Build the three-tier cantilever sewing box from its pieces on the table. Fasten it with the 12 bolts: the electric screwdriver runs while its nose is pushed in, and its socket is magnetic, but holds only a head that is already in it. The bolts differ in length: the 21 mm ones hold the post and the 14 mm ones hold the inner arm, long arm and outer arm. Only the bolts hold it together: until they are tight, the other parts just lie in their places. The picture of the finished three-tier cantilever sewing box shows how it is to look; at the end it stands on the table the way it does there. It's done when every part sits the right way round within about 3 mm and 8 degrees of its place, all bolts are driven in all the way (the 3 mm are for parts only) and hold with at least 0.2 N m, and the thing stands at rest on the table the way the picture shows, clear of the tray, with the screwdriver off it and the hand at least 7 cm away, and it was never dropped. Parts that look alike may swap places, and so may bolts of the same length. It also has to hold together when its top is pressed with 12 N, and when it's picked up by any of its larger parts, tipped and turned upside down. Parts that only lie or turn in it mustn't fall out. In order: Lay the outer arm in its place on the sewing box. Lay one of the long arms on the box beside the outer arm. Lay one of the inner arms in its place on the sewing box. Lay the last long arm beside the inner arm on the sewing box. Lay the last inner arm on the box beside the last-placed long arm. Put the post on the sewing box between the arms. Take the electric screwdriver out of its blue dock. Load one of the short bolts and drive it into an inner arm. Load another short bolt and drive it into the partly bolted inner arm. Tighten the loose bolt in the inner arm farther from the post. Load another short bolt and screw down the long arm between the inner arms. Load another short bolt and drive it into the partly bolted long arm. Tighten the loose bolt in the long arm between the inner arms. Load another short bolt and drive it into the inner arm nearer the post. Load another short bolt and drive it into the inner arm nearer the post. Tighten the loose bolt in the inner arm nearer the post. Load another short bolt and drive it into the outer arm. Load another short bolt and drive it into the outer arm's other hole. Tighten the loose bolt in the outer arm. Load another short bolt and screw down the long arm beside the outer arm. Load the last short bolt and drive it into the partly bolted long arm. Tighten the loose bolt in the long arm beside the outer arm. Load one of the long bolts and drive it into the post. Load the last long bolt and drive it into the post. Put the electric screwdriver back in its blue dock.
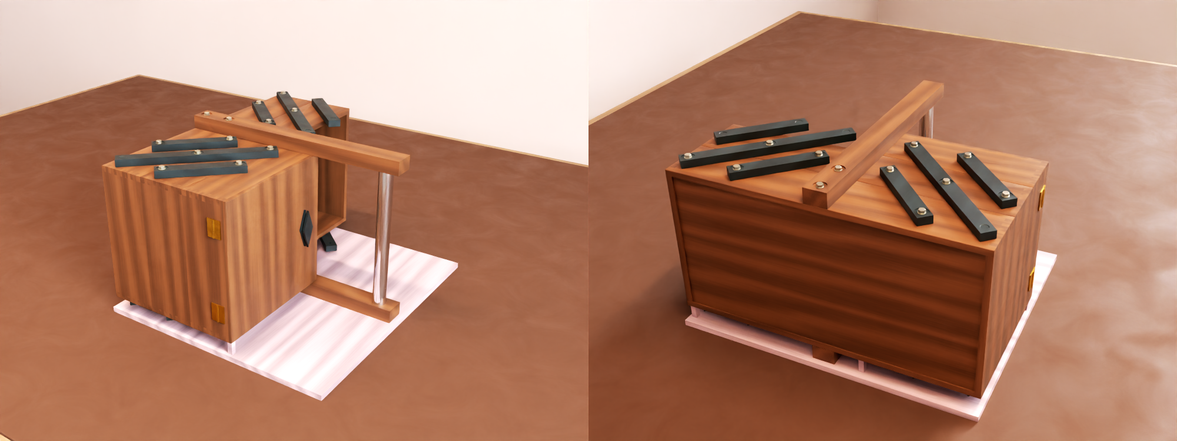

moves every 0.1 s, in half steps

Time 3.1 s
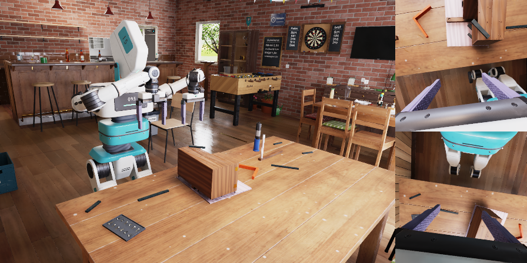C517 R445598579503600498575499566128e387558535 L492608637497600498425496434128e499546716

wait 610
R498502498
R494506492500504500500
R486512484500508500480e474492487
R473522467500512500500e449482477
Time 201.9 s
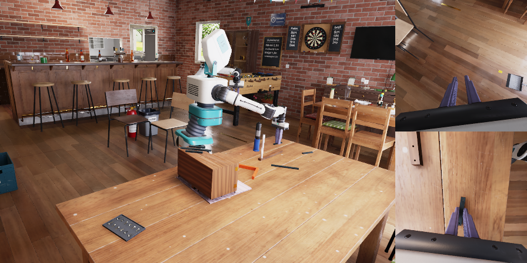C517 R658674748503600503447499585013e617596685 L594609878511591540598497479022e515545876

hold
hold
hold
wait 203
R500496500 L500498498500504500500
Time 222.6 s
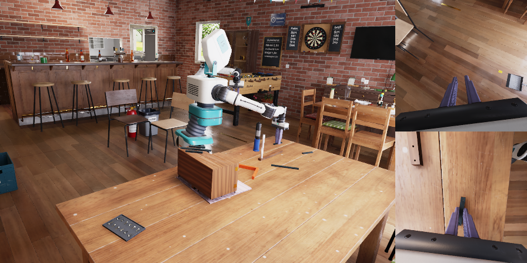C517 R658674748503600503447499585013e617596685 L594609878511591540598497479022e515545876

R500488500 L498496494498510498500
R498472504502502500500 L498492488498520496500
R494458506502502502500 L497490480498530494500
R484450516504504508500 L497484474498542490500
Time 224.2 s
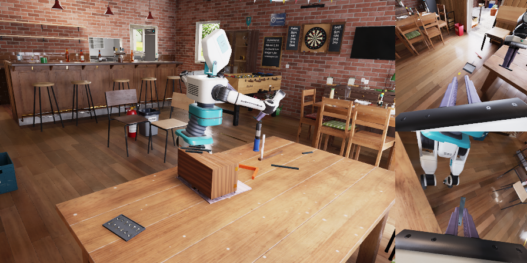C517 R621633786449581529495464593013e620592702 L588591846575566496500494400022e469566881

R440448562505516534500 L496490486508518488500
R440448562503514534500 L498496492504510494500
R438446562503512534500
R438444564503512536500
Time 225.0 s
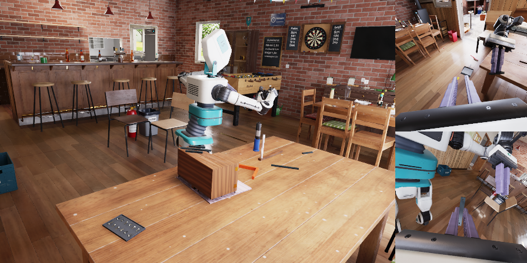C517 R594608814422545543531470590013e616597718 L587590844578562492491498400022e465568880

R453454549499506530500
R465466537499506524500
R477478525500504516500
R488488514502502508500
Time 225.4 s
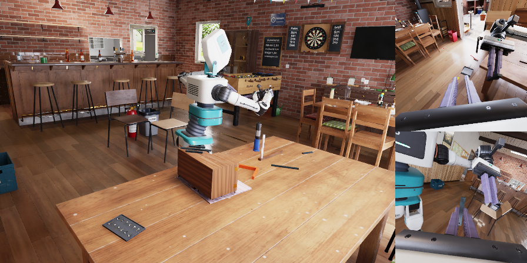C517 R587601822416531545539477589013e613599724 L587590844578562492491498400022e465568880

hold
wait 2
R500500500
hold
hold
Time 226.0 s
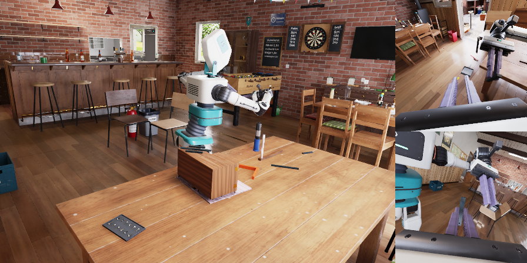C517 R586600823416530546540477589013e613600724 L587590844578562492491498400022e465568880

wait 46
B499500498
R504500496500502500500 L506500496500502500500 B495500489
R514500484500506500500 L518500484500506500500 B489500473
R525500469500510500500 L533498469500510500500 B482501456
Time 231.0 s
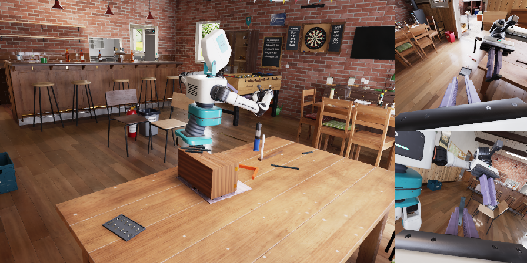C517 R588600818419530550545477586013e611600717 L591590839577562487485497401022e471567881

R529500459500512500500 L541498459500512500500e550468507 B477501444
R525498461500512500500 L535498459500510498500 B473501437
R517498468500508500500 L525498467500508498500 B472502434
R507500480 L513500478500506500500 B473502436
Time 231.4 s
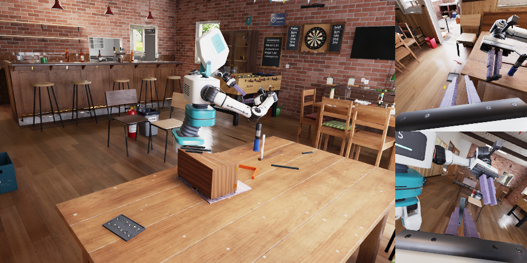C517 R594600788436530570566477571013e592603683 L602590808571562467460498408022e495561881

R500500498 L502500498 B476501442
R496500514500496500500 L494500514500498498500 B481501454
R491500528500494500500 L485500530500492498500 B488501469
R489500542500490500500 L479500547500488500500 B495500485
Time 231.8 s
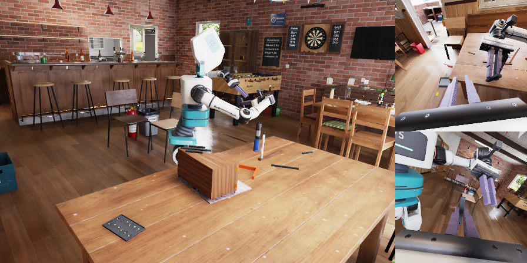C517 R590600774445530578575477562013e575602670 L600590793567562459449498414022e505562879

R489502546500488500500 L479502551500488500500 B500500493
R491502534498490500500 L483502538500492500500 B504500489
R498500510500498500500 L494500510 B507500479
R506500486500504500500 L508500484500504502500 B510500468
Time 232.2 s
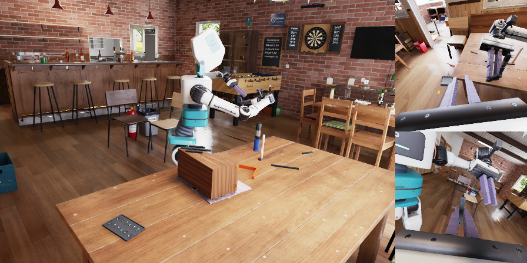C517 R590600777443531576573477564013e575600675 L600590796568562460451498413022e504566879

R509502470500508500500 L517502468500508502500 B513499458
R509500468500508500500 L517502466500508500500 B516499449
R507498470502508502500 L513500466500508500500 B518499442
R505500474502506502500 L511500470500506500500 B519499436
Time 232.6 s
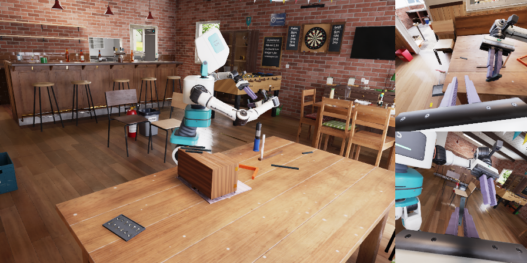C517 R602600755460530587585477547013e568602656 L616590771558562447434498425022e537563873

R503502478500506500500 L507500472500506500500 B521499430
R501500478500506500500 L505498474500506500500 B523498426
R498498482500504500500 L503498478500504500500 B524498423
R498500486500502500500 L500500484500504498500 B524498421
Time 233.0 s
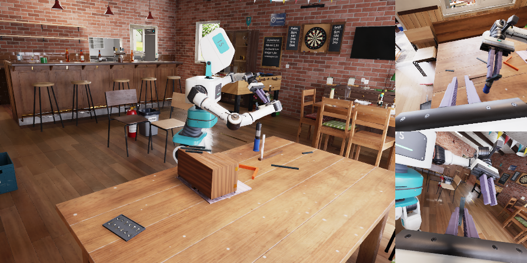C517 R612600724484530594594477523013e553603635 L629590736541563434416497445022e579561854

R498500492500502500500 L500500490e504490496 B524498420
R498500496 L500500494500502500500 B524498421
L500500498 B524499423
R502500504 L500500506500498500500 B523499427
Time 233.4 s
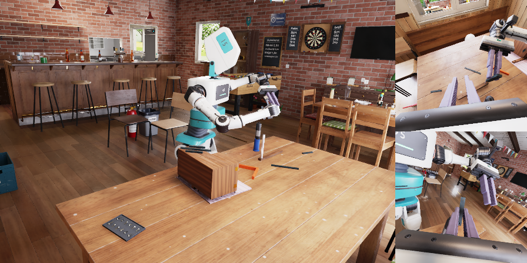C517 R614600692508530595597477499013e535603621 L634590700523562425405498469022e615559827

R504500510500498500500 L502498512 B521499431
R504500512500496500500 L504498514500496500500 B519499437
R506500512500496500500 L506500518500496500500 B517499444
R510500518500494500500 L507500522500494500500 B515499452
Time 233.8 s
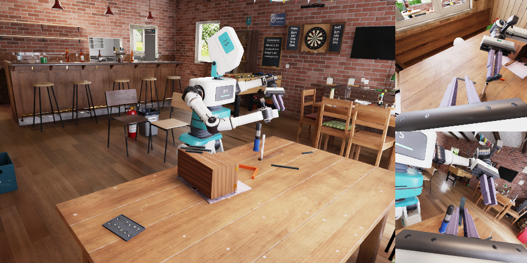C517 R612600670525530592596477482013e522603615 L633590674511563423401498485022e637560803

R511500522500492500500 L509500526500494500500 B512499461
R515498522500492500500 L513500530500492500500 B509500470
R517498524498494500500 L515500534498492500500 B506500479
R519500529498492500500 L517500534498492500500 B504500489
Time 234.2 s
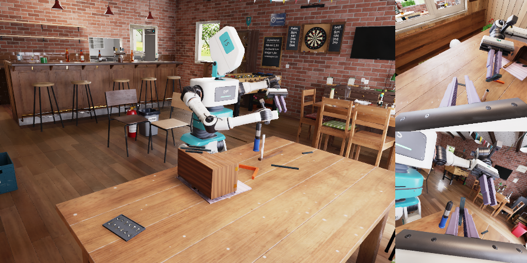C517 R612600663528530591595477478013e520601614 L633590666507562422401498489022e644564794

R517500526500492500500 L517500534500492500500
R515500522500494500500 L513500530502492500500
R512500516500496500500 L509498522500494500500
R506500510 L506498512
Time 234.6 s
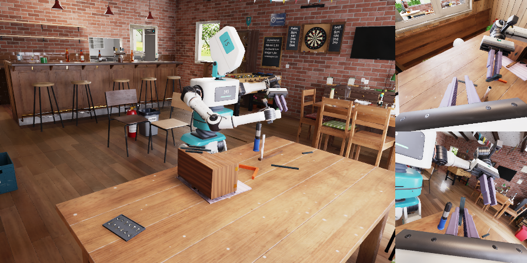C517 R615600668524530592596477483013e526600617 L636590672511562422401498484022e641567799

R502500502
hold
hold
hold
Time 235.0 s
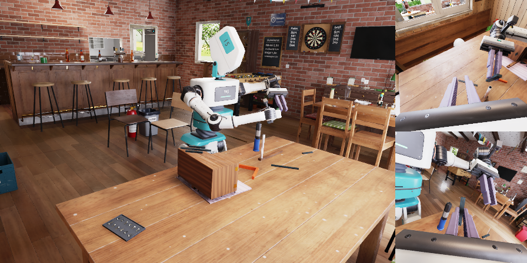C517 R616600668524530592596477483013e526600617 L637590672511562422401498484022e641567800

R500500500500498500500
hold
R500500500500502500500
R500500500500502500500
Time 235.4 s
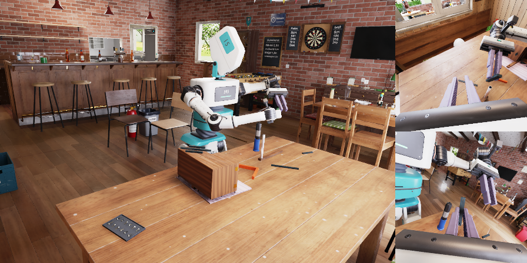C517 R616600668524530592596477483013e526600617 L637590672511562422401498484022e641567800

hold
hold
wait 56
R498500498500500502500 L500502498
R494500492500502508500 L498510494504496504500
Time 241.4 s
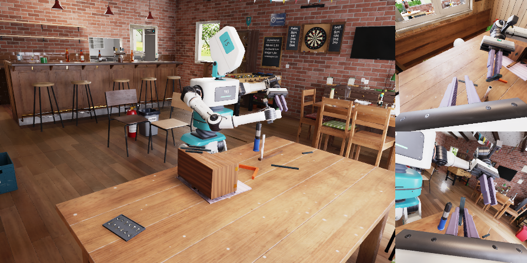C517 R615600668524530592596478483013e526600617 L637590672511562423401497483022e641567799

R484502482498506516500 L496524486508492510507
R471506469495508526500 L495542474514486518500
R461510457495512536500 L495560464519478525511
R453512445493516546500 L491574454525472531500
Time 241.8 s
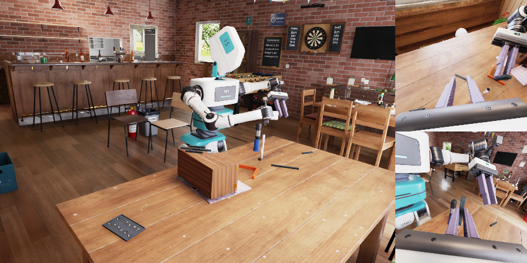C517 R609602660523539589597500475013e521597613 L636601665510573432406485470033e646562789

R448514439491520552500 L489584450529468533503
R444514434491522554500 L487586448529466533500e525468379
R444512434493524554500 L487582450529464531503
R444512436493526552500 L489580452529462527500
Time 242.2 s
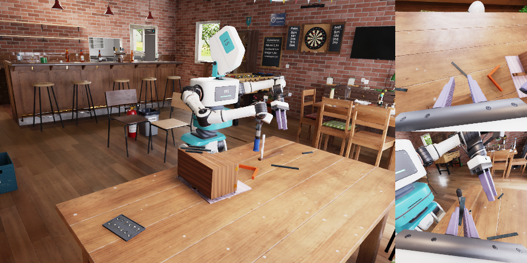C517 R597606645520553582584535457013e510591606 L635620653506588453423474442040e652556763

R444514436491528552500 L489580452531460523500
R446512437489530550500 L491578450531458521500
R444510434489530548500 L489578450530458519500
R442512432491534546500 L491580450530458517500
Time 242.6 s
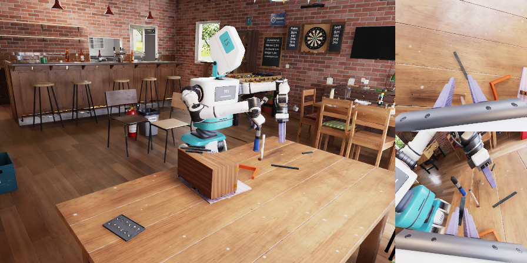C517 R584609630516566573554556437013e501584602 L634638642502597477450481416040e650558735

R442514432489536546500 L491578452530460513500
R442516434489536546500 L489574458526466509500
R444514436489538544500 L493568470520474507500
R444512436489540540500 L496556482512484502500
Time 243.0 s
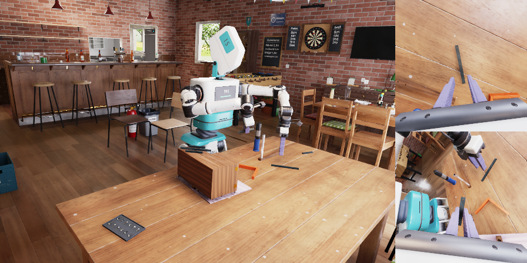C517 R570613615513576563513562423013e491578600 L633655634498600496472496404040e640568713

R442512436487542540500 L500542490504490500500
R440510434487544538500 L502526494500496500500e492508490
R440510432487544536500 L502516498
R440512430485544534500
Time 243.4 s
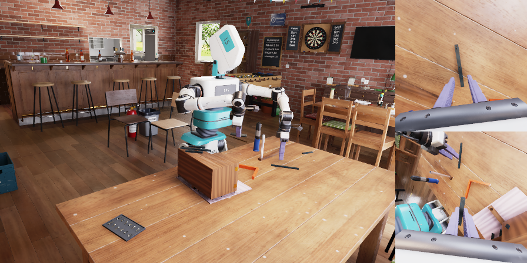C517 R556615600510585552470552420013e482572600 L633660633498600497475497403040e638571709

R442512430485546534500 L500504500
R446510433485548532500
R446510433485550528500
R444508430483550526500
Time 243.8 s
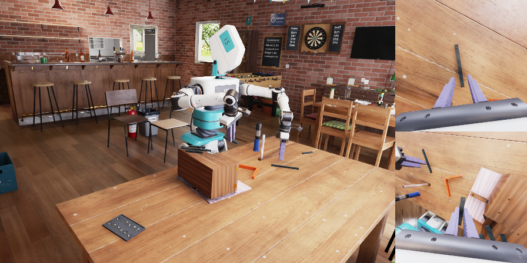C517 R543617585507592539432533434013e476569600 L634660633498600497475496403040e638571709

R442506430483550526500 L500500500
R444508432483552524500
R444510432483552520500
R444512430482552518500
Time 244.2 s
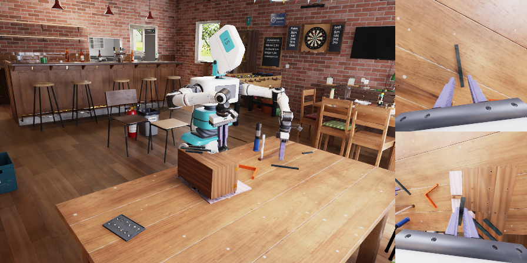C517 R530618571504597525408514464013e470567601 L634660633498600497475496403040e638571709

R444512432482554518500
R444510432482554514500
R446510435482552512500
R450514443482546510500
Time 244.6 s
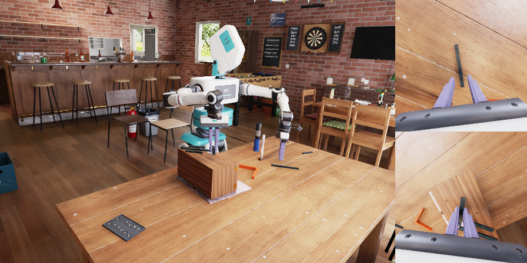C517 R518621557502599511400502502013e464567603 L634660633498600497475496403040e638571709

R459518453484538508500
R471522467490528506500
R483522478494516502500
R492520490496508500500
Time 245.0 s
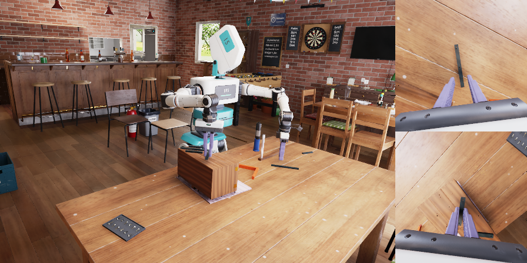C517 R512625551500600504402500520013e462568603 L634660633498600497475496403040e638571709

R498514498498502500500
hold
hold
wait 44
R502504500
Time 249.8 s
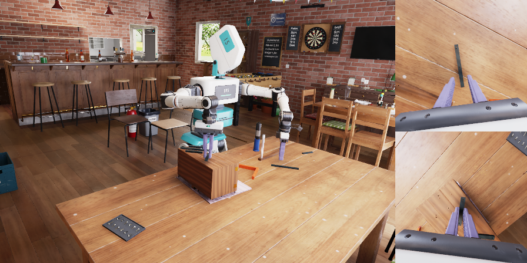C517 R512626551500600503402500521013e461569604 L634660633498600497475496403040e638571709

R504508500
R504510498502500500500
R504512498
R504514500
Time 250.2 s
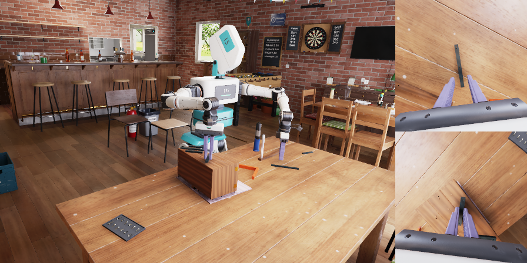C517 R513628550500600504402499520013e462569603 L634660633498600497475496403040e638571709

R502512500
R500508500
hold
R500504500
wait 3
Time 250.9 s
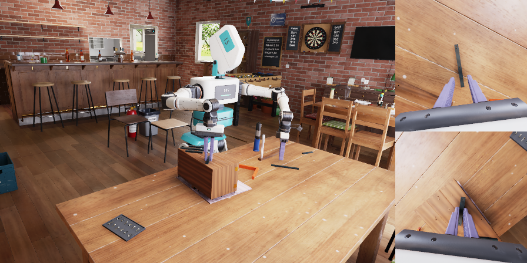C517 R513630550500600504402499520013e462570603 L634660633498600497475496403040e638571709

Re504516498
hold
hold
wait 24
R500504500502500500514
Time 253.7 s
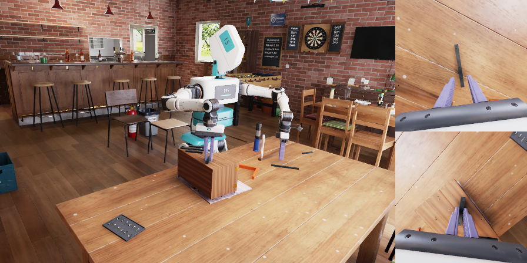C517 R513630550500600504402499520013e463572603 L634660633498600497475496403040e638571709

R500504500502500500507
hold
R500504500500500500500
hold
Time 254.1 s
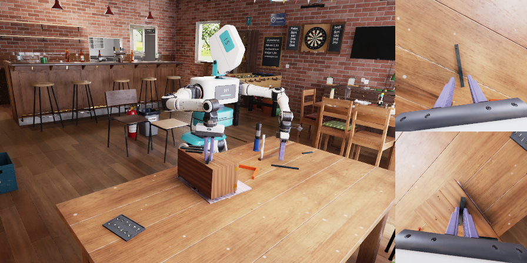C517 R513630550500600504402499520013e463572603 L634660633498600497475496403040e638571709

hold
hold
hold
hold
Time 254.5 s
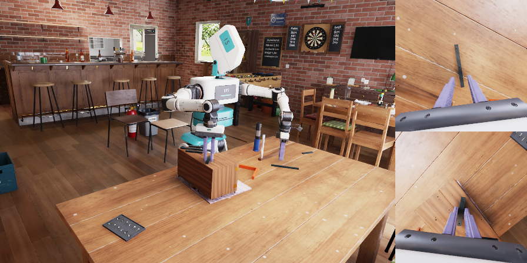C517 R513630550500600504402499520020e463572603 L634660633498600497475496403040e638571709

hold
R500500500500500500503
hold
R500498500
R500490502
R500476502
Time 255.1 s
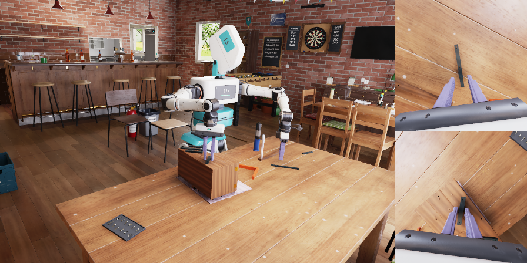C517 R513629551500600504402499520023e463572603 L634660633498600497475496403040e638571709

R498460500
R498454500
R500460500
R500474500
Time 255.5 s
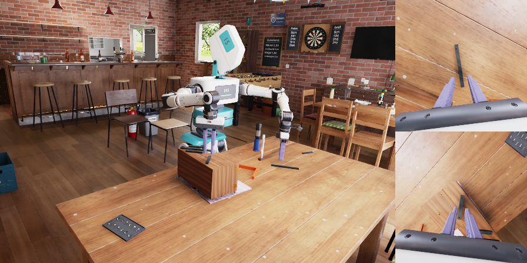C517 R513620551500600504402499520023e463569603 L634660633498600497475496403040e638571709

R500488500
hold
hold
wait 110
L500502500
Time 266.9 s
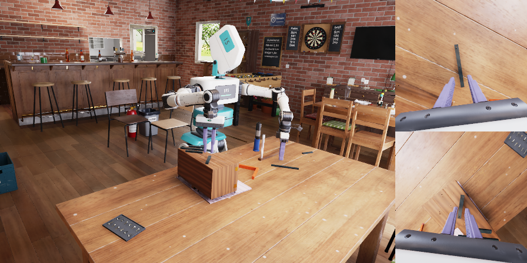C517 R513619551500600504402499520023e464568603 L634660633498600497475496403040e638571709

L500508500
L500518502
L500532502
L498540500
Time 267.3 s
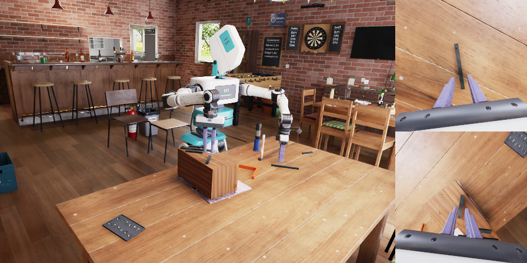C517 R513619551500600504402499520023e464568603 L633666633498600497475496403040e638573709

L498542500
L500538500
L500530502502500498500
L500520502500500498487
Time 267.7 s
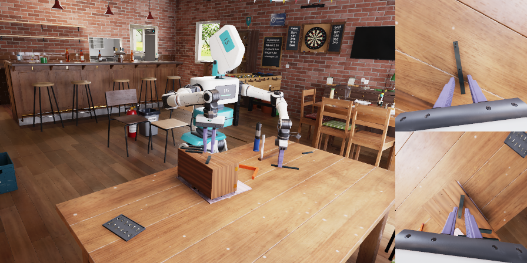C517 R513619551500600504402499520023e464568603 L633673633499600498475497403040e636578707

L500510500500500500500
L500506500500500500471
hold
hold
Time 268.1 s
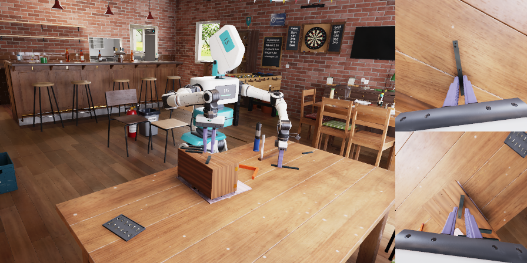C517 R513619551500600504402499520023e464568603 L633674633499600497475497403013e636579707

hold
L502500500500500500493
L502500500500500500493
L500500500500500500493
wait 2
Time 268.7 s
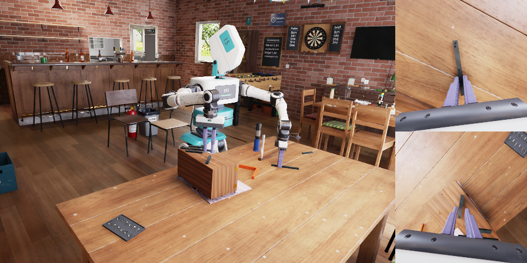C517 R513619551500600504402499520023e464568603 L633674633499600497474497403013e636579707

hold
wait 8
Le504526510
hold
hold
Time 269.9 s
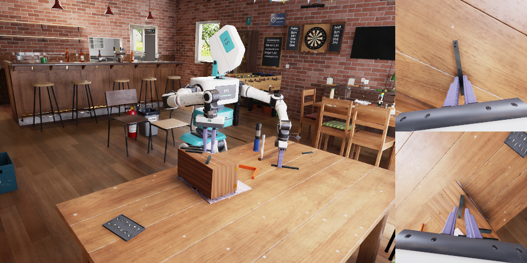C517 R513619551500600504402499520023e464569603 L633674633499600497474497403013e636582708

hold
hold
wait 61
L500494500
L500486500
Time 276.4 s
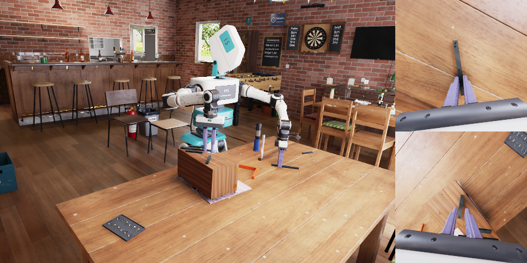C517 R513619551500600504402499520023e464569603 L633673633499600497474497403013e636582708

L498474500498498502500
L496462500498494504500
L494454498494484510500
L490450494490476518500
